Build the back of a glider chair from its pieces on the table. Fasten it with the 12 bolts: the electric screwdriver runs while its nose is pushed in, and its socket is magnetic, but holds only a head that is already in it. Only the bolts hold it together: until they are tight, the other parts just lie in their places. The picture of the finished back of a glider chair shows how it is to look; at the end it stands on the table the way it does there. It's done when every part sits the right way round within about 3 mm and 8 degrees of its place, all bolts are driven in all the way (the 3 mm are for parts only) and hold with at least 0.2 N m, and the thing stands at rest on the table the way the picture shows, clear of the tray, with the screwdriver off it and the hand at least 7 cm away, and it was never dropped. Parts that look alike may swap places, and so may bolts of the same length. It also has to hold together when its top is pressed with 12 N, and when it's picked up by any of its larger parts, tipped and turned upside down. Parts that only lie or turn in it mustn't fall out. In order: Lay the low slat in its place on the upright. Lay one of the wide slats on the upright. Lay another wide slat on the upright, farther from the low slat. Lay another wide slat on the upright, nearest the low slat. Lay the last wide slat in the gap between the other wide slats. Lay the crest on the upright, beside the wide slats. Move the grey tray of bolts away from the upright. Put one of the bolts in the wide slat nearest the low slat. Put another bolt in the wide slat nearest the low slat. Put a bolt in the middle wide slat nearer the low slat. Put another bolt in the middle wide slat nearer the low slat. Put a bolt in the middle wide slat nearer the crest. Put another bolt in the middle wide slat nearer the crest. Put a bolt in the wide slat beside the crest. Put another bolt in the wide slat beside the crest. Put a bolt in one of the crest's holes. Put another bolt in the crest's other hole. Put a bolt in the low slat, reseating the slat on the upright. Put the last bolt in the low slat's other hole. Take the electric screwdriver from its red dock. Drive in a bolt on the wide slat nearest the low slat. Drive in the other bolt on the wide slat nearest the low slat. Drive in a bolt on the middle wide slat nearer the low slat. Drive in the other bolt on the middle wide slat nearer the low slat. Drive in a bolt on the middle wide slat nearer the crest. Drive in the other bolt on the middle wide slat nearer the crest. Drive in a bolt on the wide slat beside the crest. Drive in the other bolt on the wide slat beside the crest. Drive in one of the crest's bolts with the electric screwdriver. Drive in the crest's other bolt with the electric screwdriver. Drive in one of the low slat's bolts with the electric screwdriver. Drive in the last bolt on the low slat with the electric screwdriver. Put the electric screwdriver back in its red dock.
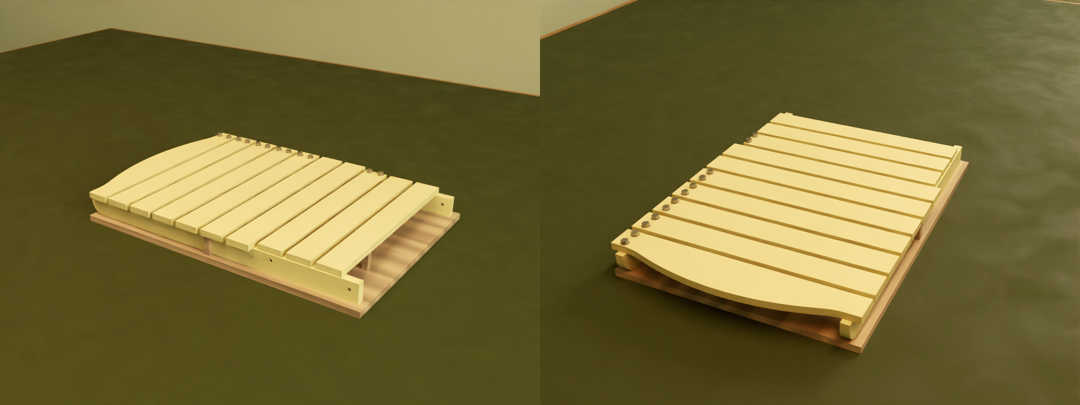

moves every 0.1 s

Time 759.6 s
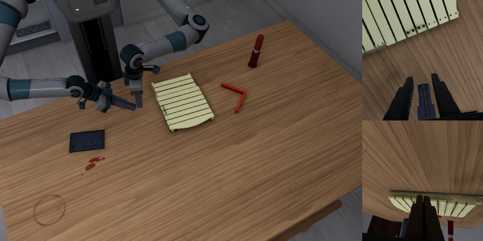C555 R456765449578562510487500599002e320709434 L461757449500600500514500401036e520704510

R509499502
hold
hold
hold
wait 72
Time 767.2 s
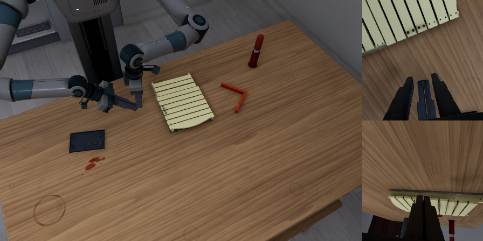C555 R458765449578562510487500599002e322710434 L461757449500600500514500401036e520704510

L500499501500500500493
L499500502
L499502502500500500493
L498505501
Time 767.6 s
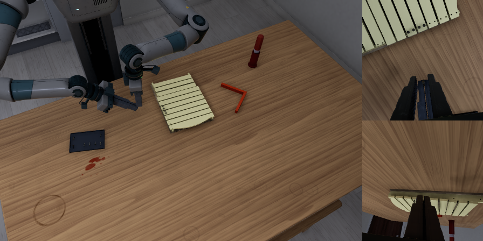C555 R458765449578562510487500599002e322710434 L461757449500600500514500401022e520704510

L498507500500500500492
L498507501
L499506501
L500505502
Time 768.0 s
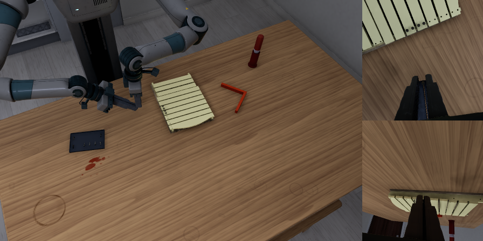C555 R458765449578562510487500599002e322710434 L460760449500600500514500401014e519705510

L500504502
hold
hold
L500499501500500500495
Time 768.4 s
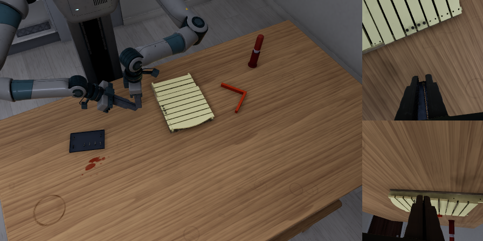C555 R458765449578562510487500599002e322710434 L460761449500600500514500401013e519706510

hold
L500499501500500500497
hold
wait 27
R500499501500500500514
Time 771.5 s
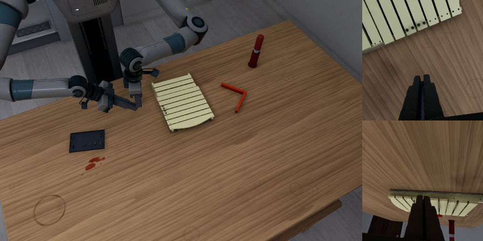C555 R458765449578562510487500599002e322710434 L460761449500600500514500401006e519706510

R500499501500500500507
hold
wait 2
R499499502
R498499501
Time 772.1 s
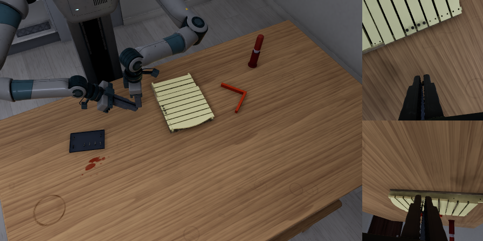C555 R458765449578562510487500599008e322710434 L460761449500600500514500401006e519706510

R495499501 L501498501
R492499500 L502497501
R488500499502501502500 L506496501500501500500
R485501496505502504500 L510496501500503500500
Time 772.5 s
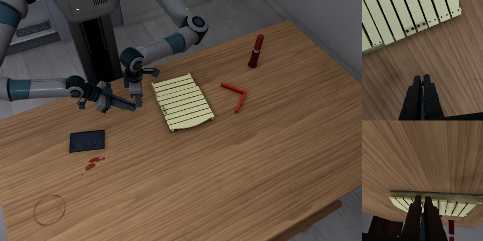C555 R455765448578562510487499599008e319709434 L461760449500600500514500401006e519706510

R482502492510505508500e496481495 L519496500500507500500
R480504487515507512500 L529498500500511500500
R477505484520510517500 L540501499499517500500
R476505481524513521500 L549505498499522500500
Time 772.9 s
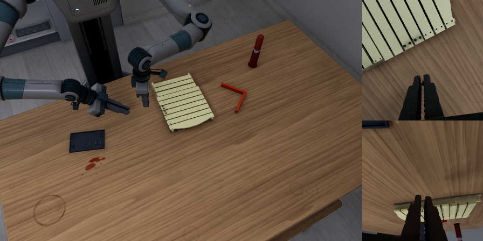C555 R448767444570570515497481598008e318702432 L470760449500600501501501400006e524703514

R474504480525516525500 L556509496500526500500
R474504479525518527500 L561511495500529500500
R473504478524519529500 L558513495500528500500
R472504478523520530500 L552513495499525500500
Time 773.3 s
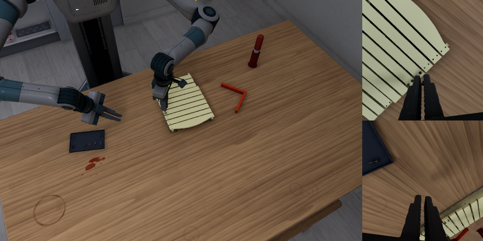C555 R438769436550582527527456585008e322696429 L491764447500600501468501405006e532701521

R472503478520521531500 L541513497499520500500
R472503478518521532500 L531512498499516500500
R472503478515522533500 L519511499500510499500
R472503477513522534500 L509510500500505499500
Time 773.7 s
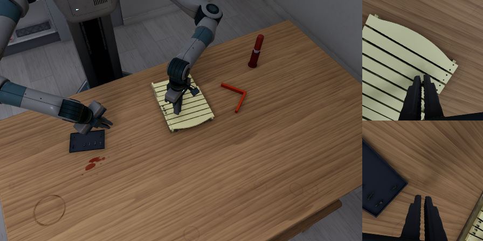C555 R428771428525589538565455561008e332690427 L503769446500600501448500414006e535701525

R473502476510522534500 L503508500
R473503477508521533500 L500505501499501500500
R476505479505518530500 L500502501
R479508482503515526500
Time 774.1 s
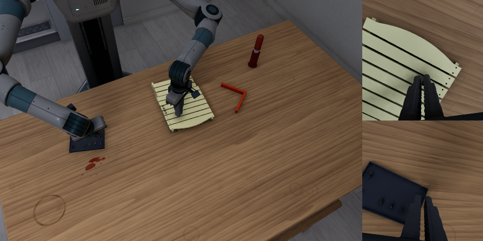C555 R419772419500589546591481536008e346687425 L504772446500600500447500415006e535702525

R484510487502511520500
R489511491501508514500
R493511495500504508500
R496509498499502504500
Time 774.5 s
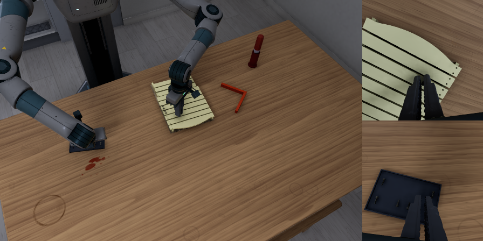C555 R415776415489586549597499525008e355689426 L504772446500600500447500415006e535702526

hold
R499502501
hold
hold
hold
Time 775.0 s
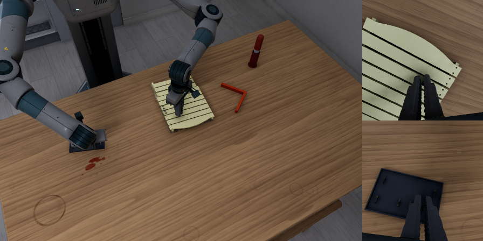C555 R414777415488587548597500525008e355690426 L504772446500600500447500415006e535702526

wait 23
L496499500
L484500499
L473500497
L470500496
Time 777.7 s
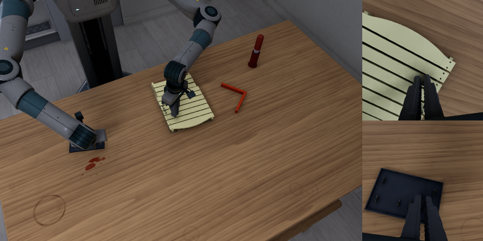C555 R414777415487587548597500525008e355690426 L498772445500600500447500415006e533703524

L474500497
L483500499
L490500500
L496501500
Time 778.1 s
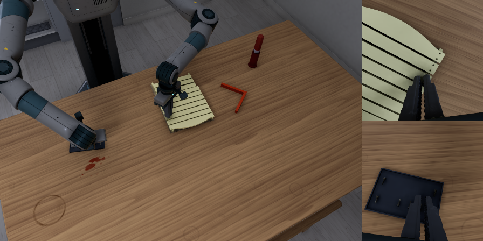C555 R414777415488587548597500525008e355690426 L493772444500600500447500415006e530704521

hold
L499501501
hold
L500501501
hold
L500501502
hold
L499501502
hold
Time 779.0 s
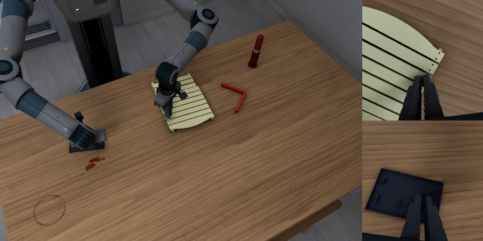C555 R414777415488587548597500525008e355690426 L492772444500600500447500415006e530704521

hold
L500500501
L500499500
L500499500
hold
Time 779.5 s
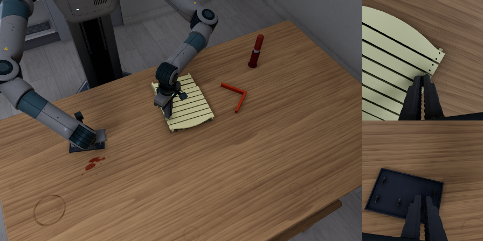C555 R414777415488587548597500525008e355690426 L492773444500600500447500415006e530704521

L500501501
hold
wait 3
L500500501
L500501501
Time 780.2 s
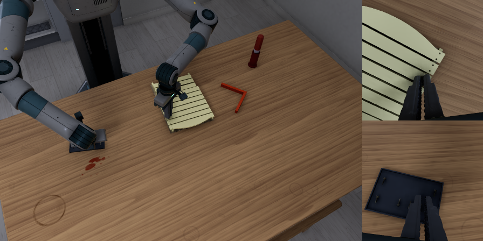C555 R414777415488587548597500525008e355690426 L492773444500600500447500415006e530704521

hold
hold
hold
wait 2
Le495508498
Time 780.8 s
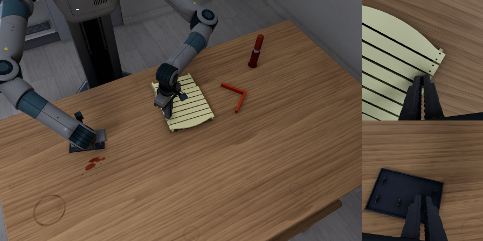C555 R414777415488587548597500525008e355690426 L493774444500600500447500415006e530705521

hold
hold
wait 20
L499500501
L499501502
